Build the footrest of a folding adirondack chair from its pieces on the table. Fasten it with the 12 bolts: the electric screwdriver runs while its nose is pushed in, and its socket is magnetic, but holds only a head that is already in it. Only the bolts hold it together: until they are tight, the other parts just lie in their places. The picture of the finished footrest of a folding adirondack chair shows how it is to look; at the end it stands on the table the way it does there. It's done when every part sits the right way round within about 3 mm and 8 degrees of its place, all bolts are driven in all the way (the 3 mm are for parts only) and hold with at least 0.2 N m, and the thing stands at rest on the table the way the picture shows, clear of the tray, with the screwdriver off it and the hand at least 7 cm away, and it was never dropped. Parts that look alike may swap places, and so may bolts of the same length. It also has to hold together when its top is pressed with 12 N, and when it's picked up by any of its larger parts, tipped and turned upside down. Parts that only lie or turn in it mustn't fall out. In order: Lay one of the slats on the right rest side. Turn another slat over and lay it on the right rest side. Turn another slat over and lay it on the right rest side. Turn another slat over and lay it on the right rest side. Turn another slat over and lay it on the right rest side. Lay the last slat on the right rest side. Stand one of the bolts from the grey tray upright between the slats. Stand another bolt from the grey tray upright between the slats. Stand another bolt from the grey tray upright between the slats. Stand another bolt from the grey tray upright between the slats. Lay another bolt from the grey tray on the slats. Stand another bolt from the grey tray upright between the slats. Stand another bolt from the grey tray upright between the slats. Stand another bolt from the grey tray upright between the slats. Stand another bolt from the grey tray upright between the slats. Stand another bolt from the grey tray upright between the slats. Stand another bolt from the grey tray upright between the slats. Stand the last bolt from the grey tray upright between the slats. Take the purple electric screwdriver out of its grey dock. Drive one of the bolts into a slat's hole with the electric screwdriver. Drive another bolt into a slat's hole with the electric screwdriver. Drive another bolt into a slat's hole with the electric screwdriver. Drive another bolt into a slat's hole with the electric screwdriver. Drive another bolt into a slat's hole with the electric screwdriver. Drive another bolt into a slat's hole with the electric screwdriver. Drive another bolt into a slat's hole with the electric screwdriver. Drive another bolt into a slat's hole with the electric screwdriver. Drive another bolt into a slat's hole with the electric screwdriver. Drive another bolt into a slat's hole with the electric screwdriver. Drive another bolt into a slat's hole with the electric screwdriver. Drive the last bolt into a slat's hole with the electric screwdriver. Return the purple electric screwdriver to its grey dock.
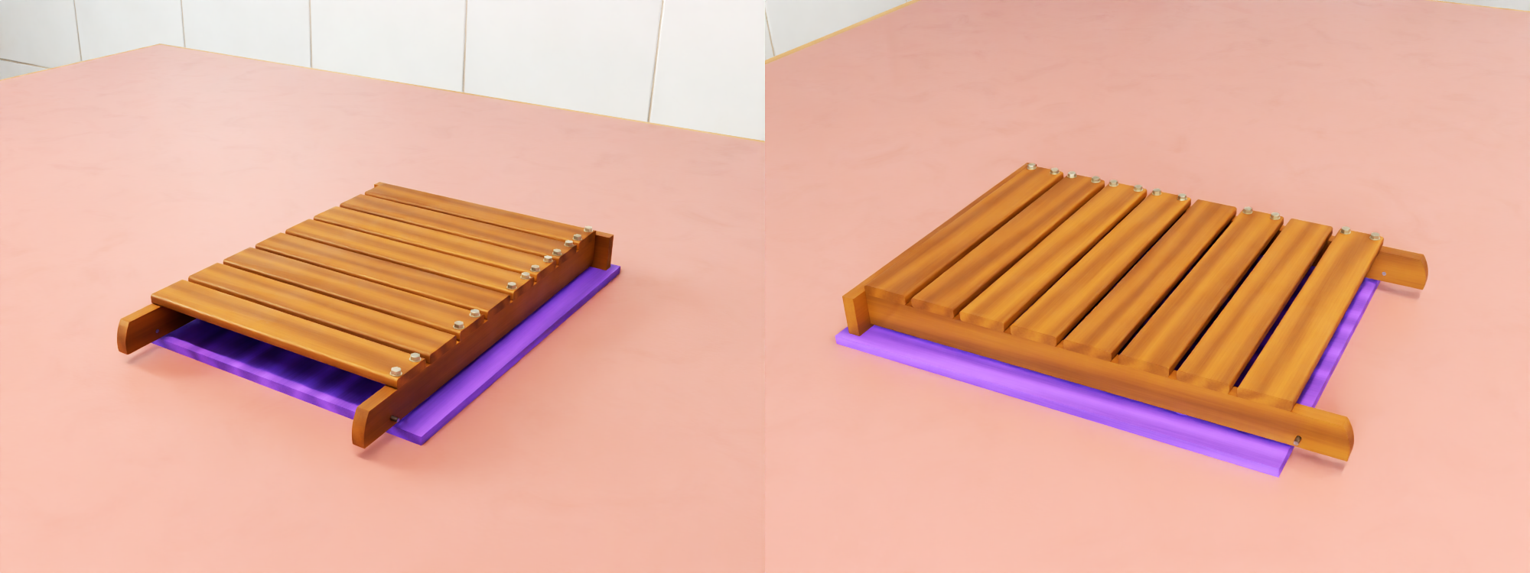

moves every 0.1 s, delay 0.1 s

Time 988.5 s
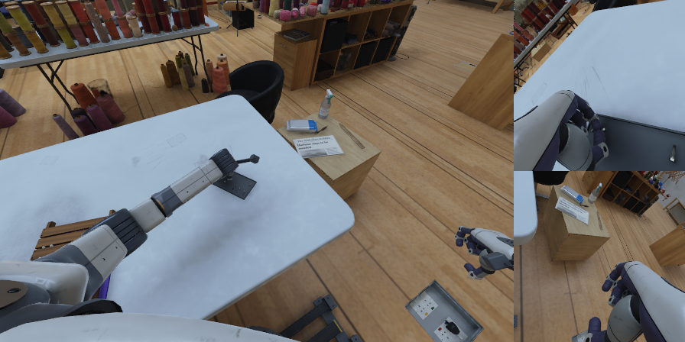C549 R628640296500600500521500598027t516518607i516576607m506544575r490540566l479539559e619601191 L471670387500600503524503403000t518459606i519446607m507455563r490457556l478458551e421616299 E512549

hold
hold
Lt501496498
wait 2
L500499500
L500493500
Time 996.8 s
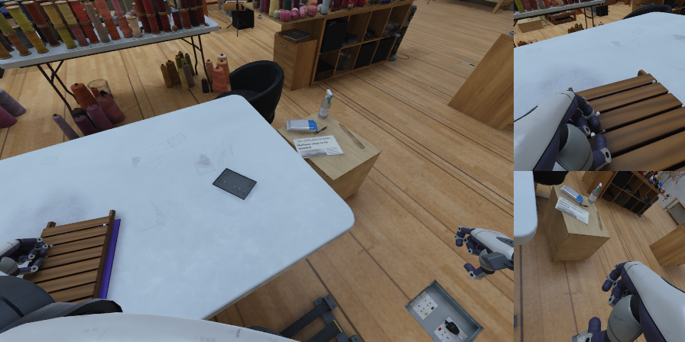C549 R628641296500600500521500598027t516518607i516576607m506544575r490540566l479539559e619601191 L344664303551585512524500403004t517466606i518439608m507456571r490460562l478460556e380602219 E512549

Lm499500502
Lr500500502l501500502
Lm500500502r500500501
hold
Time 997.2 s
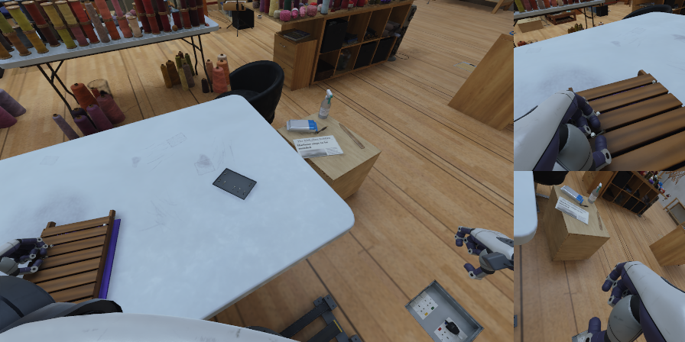C549 R628641296500600500521500598027t516518607i516576607m506544575r490540566l479539559e619601191 L344664303551585512524500403005t518467606i518439608m506457573r490460566l478460558e380602219 E512549

Ll500501501
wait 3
Lt500501500i500499500
L500498500t500502500i500498500
L500494500t500502500
L503489502
L509486505500498501500
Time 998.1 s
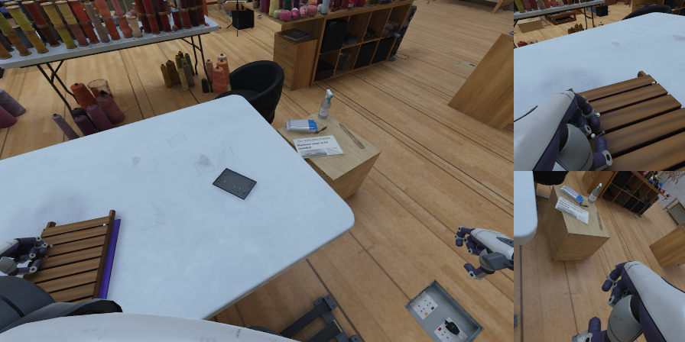C549 R628641296500600500521500598027t516518607i516576607m506544575r490540566l479539559e619601191 L344662303551585512524500403007t518469606i518437608m506457574r490460566l478461559e380601218 E512549

L521490513498496502500e501493485
L534496523497493504500
L544500530496491505500
L549501532496490505500t500499500i500501500e503498492
